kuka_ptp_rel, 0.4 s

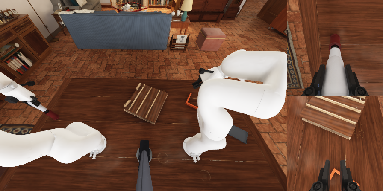R joints -93 -24 58 128 48 97 39, 415 -354 250, 0 64 -77, 100 0 0, 17. L joints 22 -32 -75 122 -33 71 -38, 251 723 226, 0 0 -100, 0 -100 0, 34. Camera -87 2 799, 59 2 -81, 3 -100 0

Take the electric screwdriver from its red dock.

L: PTP_REL {A1 -0.59, A2 1.23, A3 6.88, A4 -11.83, A5 4.21, A6 12.73, A7 -1.53}
L: GRIP(0.0)
